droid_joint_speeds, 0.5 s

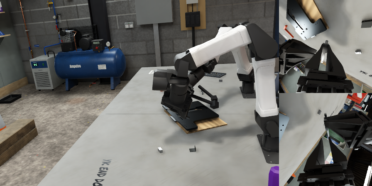R joints 55 31 92 -9 94 56, 389 213 127, 59 71 -40, -24 62 74, 20. L joints -8 6 105 59 55 -22, 364 257 108, 21 -56 -80, 35 81 -47, 16. Camera 276 1222 540, 25 -91 -32, -97 -23 -10

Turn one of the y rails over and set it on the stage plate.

[0.00, 0.07, -0.10, 0.00, 0.00, 0.02, 0.73, 0.00, 0.00, 0.00, 0.00, 0.00, 0.00, 0.82]
